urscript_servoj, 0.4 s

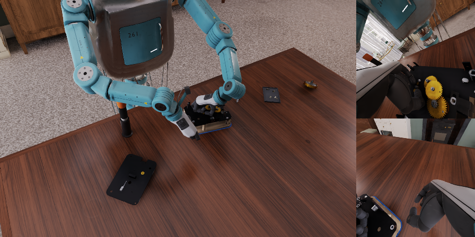R joints 69 18 -70 67 68 -59 62, 578 -14 869, -33 55 -77, 91 -4 -42, 7, tips 18 31 107, 18 62 108, 7 44 74. L joints 70 12 -76 42 105 -91 -115, 481 102 809, -5 -5 -100, 76 65 -7, 9, tips 17 -30 106, 18 -64 107, 7 -43 74. Torso joints 310. Base. Camera 1174 -472 1698, -59 38 -72, 54 84 0
servoj([1.2004, 0.3102, -1.2205, 1.1626, 1.1939, -1.0296, 1.0852]) # right
rq_move(237) # right
set_thumb([0.018, 0.031, 0.107]) # right
set_index([0.018, 0.062, 0.108]) # right
set_middle([0.007, 0.044, 0.074]) # right
servoj([1.2212, 0.2089, -1.3301, 0.7257, 1.8291, -1.5956, -2.0041]) # left
rq_move(231) # left
set_thumb([0.017, -0.030, 0.106]) # left
set_index([0.018, -0.064, 0.107]) # left
set_middle([0.007, -0.043, 0.074]) # left
set_torso([0.310])
set_base([0.000, 0.000, 0.0000])

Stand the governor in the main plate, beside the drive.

rq_move(236) # right
servoj([1.2224, 0.2093, -1.3322, 0.7275, 1.8295, -1.5946, -2.0025]) # left
rq_move(247) # left
set_thumb([0.017, -0.035, 0.106]) # left
set_index([0.018, -0.060, 0.107]) # left
set_base([0.000, 0.000, 0.0003])
